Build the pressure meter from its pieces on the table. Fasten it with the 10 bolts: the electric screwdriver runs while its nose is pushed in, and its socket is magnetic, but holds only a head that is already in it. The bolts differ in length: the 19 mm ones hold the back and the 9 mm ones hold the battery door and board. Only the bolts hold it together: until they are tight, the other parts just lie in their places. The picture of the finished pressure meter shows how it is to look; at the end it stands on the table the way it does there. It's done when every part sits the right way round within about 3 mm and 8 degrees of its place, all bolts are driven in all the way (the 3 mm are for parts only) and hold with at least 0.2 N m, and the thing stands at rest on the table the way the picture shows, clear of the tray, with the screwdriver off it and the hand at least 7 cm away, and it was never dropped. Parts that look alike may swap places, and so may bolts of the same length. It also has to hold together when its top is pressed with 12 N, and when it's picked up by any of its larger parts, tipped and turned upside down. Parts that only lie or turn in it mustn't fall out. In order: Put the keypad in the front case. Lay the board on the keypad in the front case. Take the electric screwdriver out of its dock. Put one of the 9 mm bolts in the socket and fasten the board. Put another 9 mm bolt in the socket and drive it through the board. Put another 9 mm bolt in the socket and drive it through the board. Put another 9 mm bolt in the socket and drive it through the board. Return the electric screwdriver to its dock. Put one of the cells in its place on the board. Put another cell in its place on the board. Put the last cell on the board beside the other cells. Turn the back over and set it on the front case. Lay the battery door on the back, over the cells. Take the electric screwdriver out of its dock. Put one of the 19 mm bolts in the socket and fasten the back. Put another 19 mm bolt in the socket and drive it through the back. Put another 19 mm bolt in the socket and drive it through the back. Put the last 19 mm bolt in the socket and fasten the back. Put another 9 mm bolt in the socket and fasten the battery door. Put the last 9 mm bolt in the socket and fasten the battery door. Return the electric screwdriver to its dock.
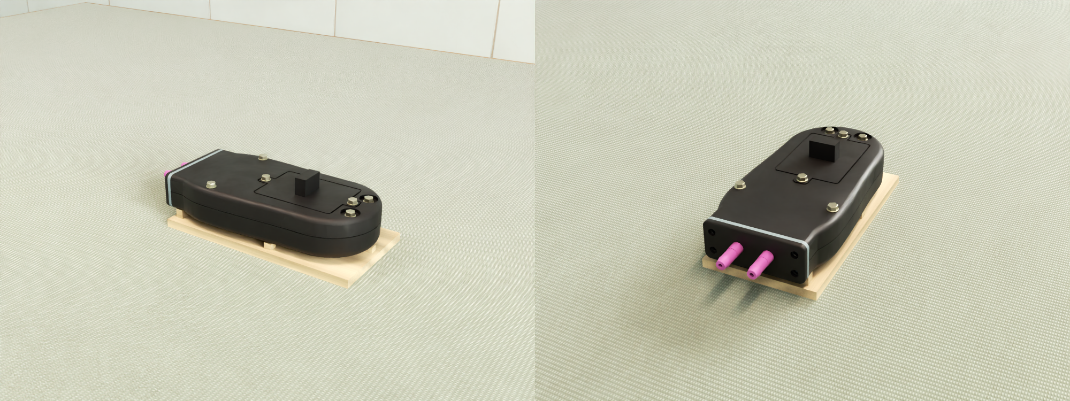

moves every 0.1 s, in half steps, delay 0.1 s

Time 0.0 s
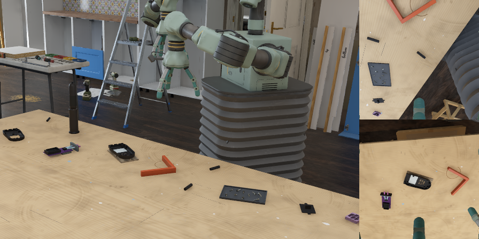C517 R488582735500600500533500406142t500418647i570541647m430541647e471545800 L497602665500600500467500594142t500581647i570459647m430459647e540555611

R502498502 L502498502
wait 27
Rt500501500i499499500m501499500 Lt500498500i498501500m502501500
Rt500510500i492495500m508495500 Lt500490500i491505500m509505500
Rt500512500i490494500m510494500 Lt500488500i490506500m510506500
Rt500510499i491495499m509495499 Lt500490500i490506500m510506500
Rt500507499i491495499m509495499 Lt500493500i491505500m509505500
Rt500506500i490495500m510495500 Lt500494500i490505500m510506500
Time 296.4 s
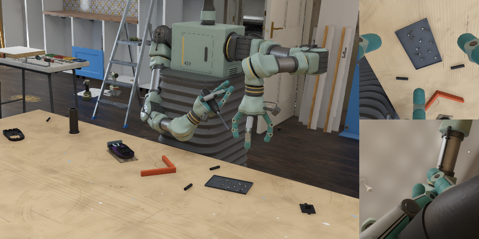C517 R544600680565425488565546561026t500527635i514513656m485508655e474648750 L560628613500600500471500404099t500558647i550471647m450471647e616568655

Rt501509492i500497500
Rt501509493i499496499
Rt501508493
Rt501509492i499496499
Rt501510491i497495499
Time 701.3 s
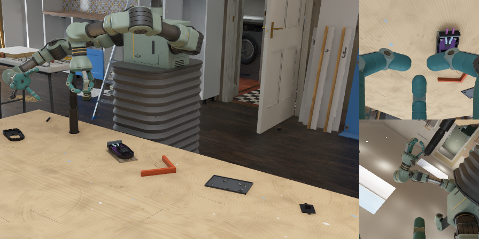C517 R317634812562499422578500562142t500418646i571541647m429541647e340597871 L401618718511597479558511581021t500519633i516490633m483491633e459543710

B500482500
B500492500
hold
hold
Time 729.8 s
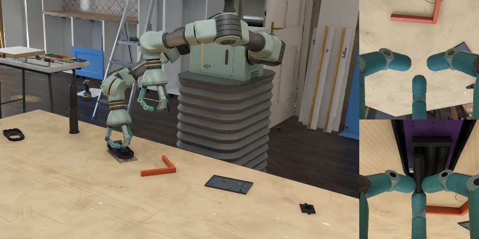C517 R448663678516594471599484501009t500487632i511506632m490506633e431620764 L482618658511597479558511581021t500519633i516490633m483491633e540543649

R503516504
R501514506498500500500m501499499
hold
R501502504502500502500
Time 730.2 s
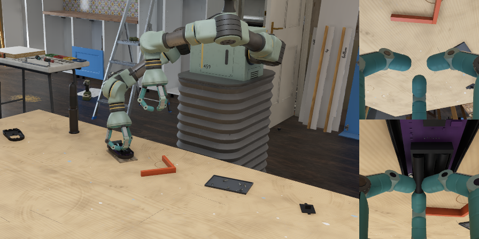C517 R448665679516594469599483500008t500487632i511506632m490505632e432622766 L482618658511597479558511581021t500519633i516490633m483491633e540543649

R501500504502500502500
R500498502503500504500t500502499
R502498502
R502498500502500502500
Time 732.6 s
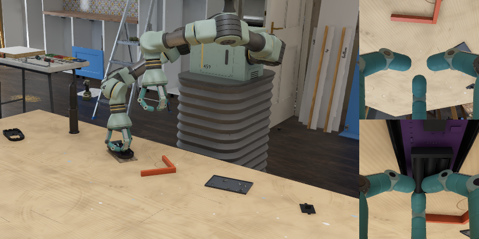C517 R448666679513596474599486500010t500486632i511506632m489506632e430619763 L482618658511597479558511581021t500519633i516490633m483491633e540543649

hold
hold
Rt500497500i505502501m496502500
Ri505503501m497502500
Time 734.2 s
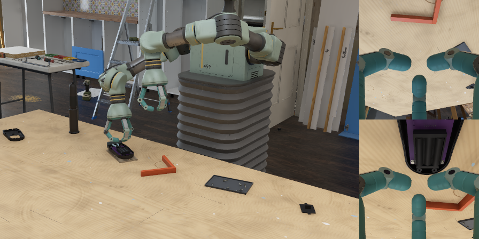C517 R448656680513596474599486500022t500481632i517510633m484509632e428614762 L482618658511597479558511581021t500519633i516490633m483491633e540543649

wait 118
R502494502
R502482502
R502466502
R504438499
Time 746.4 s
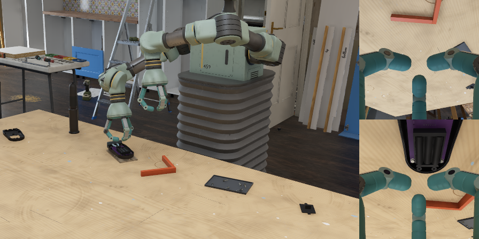C517 R448655680513596474599486500022t500481632i517510633m484509632e427613762 L482619658511597479558511581021t500519633i516490633m483491633e540543649

R506414497
R506392497
R506378497
R504370499502500500500
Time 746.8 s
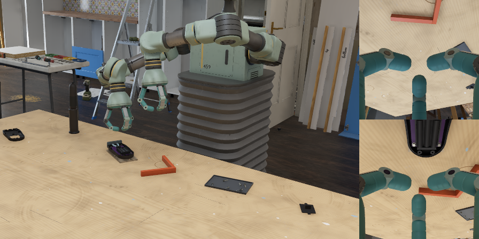C517 R448641679513596474599486500022t500481632i516510633m484509632e424605759 L482619658511597479558511581021t500519633i516490633m483491633e540543649

R502368502
R503368504
R501370504
R502380502
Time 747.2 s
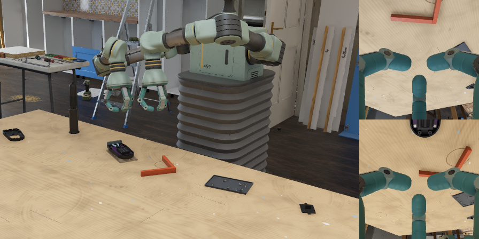C517 R448621679513596475599486500022t500481632i516510633m484509632e421592756 L482618658511597479558511581021t500519633i516490633m483491633e540543649

R502390500
R504412499
R504430499
R504456501
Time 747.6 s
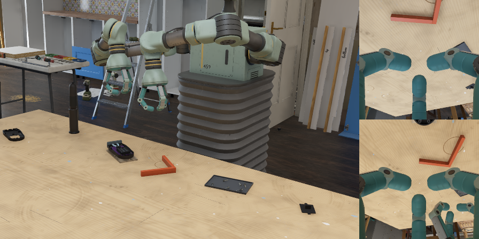C517 R448607679513596475599486500022t500481632i516510633m484509632e420582753 L482618658511597479558511581021t500519633i516490633m483491633e540543649

hold
hold
hold
hold
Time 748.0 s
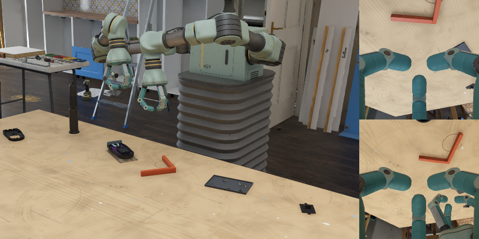C517 R448604679513596475599486500022t500481632i516510633m484509632e420580753 L482619658511597479558511581021t500519633i516490633m483491633e540543649

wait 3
B500497500
B500490500
B500481500
B500472500
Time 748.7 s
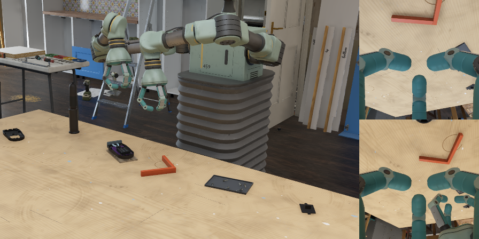C517 R446604681513596475599487500022t500481632i516510633m484509632e417580755 L480618659511597479558511581021t500519633i516490633m483491633e537543651

B500463499
B500455499
B500448500
B499443500
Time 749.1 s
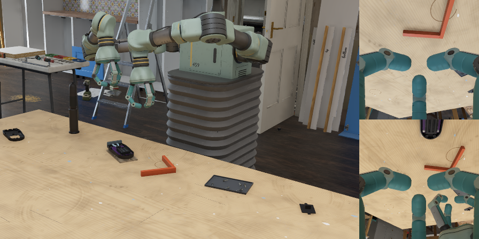C517 R432604691513596475599486499022t500481632i516510633m484509632e404580765 L465618670511597479558511581021t500519633i516490633m483491633e524543661

B499438500
B499435499
B500432499
B500431499
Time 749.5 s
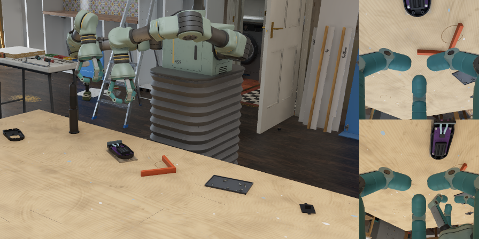C517 R411604707513596475599486499022t500481632i516510633m484509632e383580781 L445618686511597479558511581021t500519633i516490633m483491633e503543677

B500431500
B499432500
B499435499
B500438499
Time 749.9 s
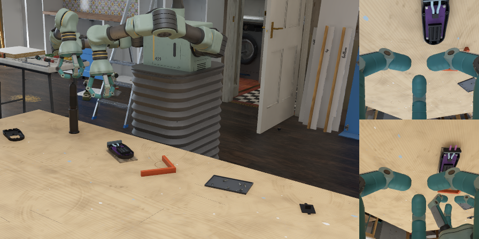C517 R389604724513596475599486499022t500481632i516510633m484509632e362580797 L423619702511597479558511581021t500519633i516490633m483491633e482543693

B500444499
B500449500
B500457500
B500464500
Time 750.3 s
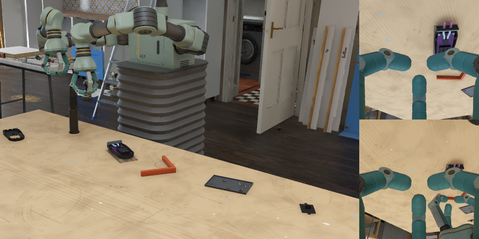C517 R372604737513596475599486499022t500481632i516510633m484509632e345580810 L406618715511597479558511580021t500519633i516490633m483491633e465543706

B500473500
B500481500
B500490500
hold
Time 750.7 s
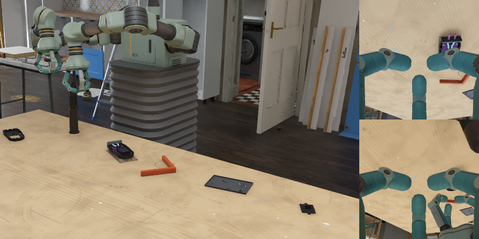C517 R366604742513596475599486499022t500481632i516510633m484509632e339580815 L399618720511597479558511580021t500519633i516490633m483491633e458543711

hold
hold
hold
hold
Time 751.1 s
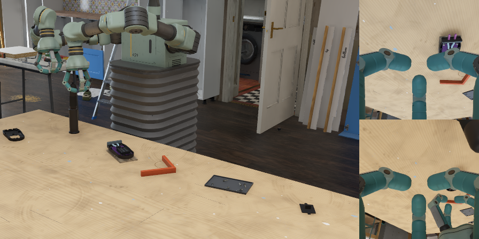C517 R366604741513596475599486499022t500481632i516510633m484509632e338580815 L400618720511597479558511581021t500519633i516490633m483491633e458543711

hold
hold
hold
hold
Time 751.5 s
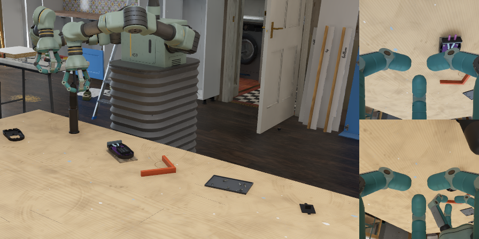C517 R366604742513596475599486499022t500481632i516510633m484509632e338580815 L399618720511597479558511580021t500519633i516490633m483491633e458543711

hold
hold
hold
hold
hold
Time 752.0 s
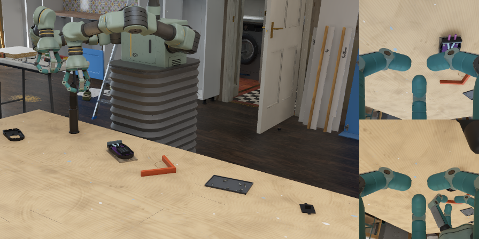C517 R366604742513596475599486499022t500481632i516510633m484509632e338580815 L400618720511597479558511580021t500519633i516490633m483491633e458543711

hold
Rt500498502i502501502m498502502
Rt500486510i512507510m488508510
Rt500464517i531518517m468518517
Rt500449513i543525513m456525513
Rt500455503i540523503m460523503
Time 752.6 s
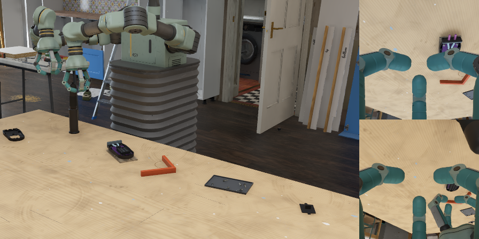C517 R366604742513596475599486499090t500446650i545526650m455526650e338580815 L400618720511597479558511580021t500519633i516490633m483491633e458543711

Rt500472497i526515497m474515497
Rm488507497
hold
hold
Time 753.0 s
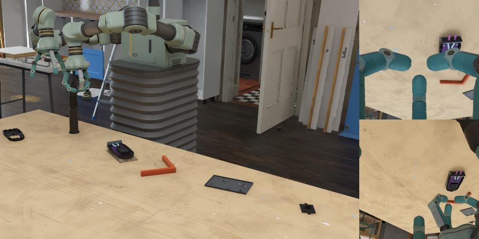C517 R366604742513596475599486499142t500418647i570541647m430540647e338580815 L400618720511597479558511580021t500519633i516490633m483491633e458543711

hold
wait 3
Rt500502500i499499500m501500500
R492502502502504500500t500504502i495497502m505497502
R476510503504512499500t500509503i489493504m511494504
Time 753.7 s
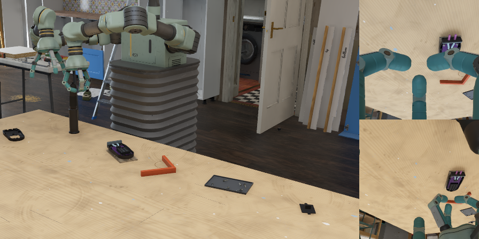C517 R366604742513596475599486499142t500420647i569540647m431540647e338580815 L400618720511597479558511580021t500519633i516490633m483491633e458543711

R452522505508522498500t500517504i478487505m522487505
R430532506512530498500t500522503i471483504m529483504
R410540508514538497500t500521502i472484501m528484501
R396546508516544497500t500518499i477487497m523487497
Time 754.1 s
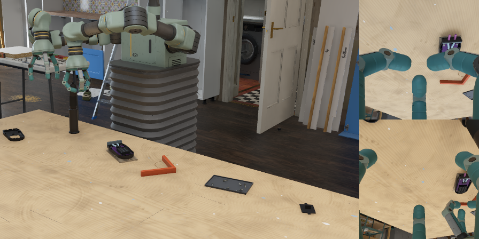C517 R356608742512597478598485485084t500443652i540523653m460523652e338580818 L400618720511597479558511580021t500519633i516490633m483491633e458543711

R396560508518548498500t500512498i487492496m513492496
R404572509518550498500t500500496i509505495m491505495
R414590509518552500500t500490496i521512497m479512497
R424600509516552501500t500497498i510506499m490506499
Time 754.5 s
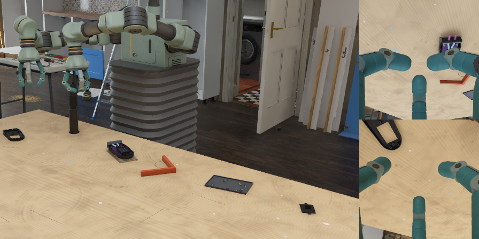C517 R341619744509599485590486459077t500449648i539522648m461522648e338583819 L400618720511597479558511580021t500519633i516490633m483491633e458543711

R430608508517552503500t500507499i500500499m500500499e510540490
R432614507515550503500t500498499i504502499m496503499
R434614507515550505500t500490499i510506499m490506499e514536479
R434614505515550505500e517530472
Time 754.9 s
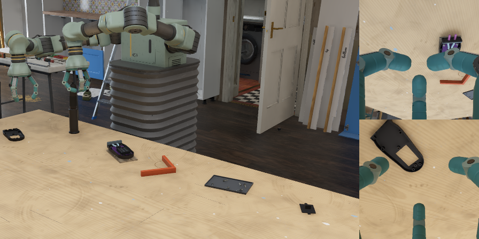C517 R328639745504600493574492433095t500444646i548528647m452528647e339589818 L400618720511597479558511580021t500519633i516490633m483491633e458543711

R440606506513548506500t500494500
R446596505511542506500
R460576504509534506500
R470558504507526505500
